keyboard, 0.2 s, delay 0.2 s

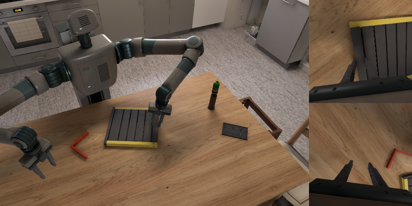R -519 972 531, 0 100 0, 44 0 90, 60. L -10 1077 889, -18 98 1, -98 -18 5, 34. Base. Camera 1114, -1 71 71, 100 2 0

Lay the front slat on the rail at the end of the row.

L> x34
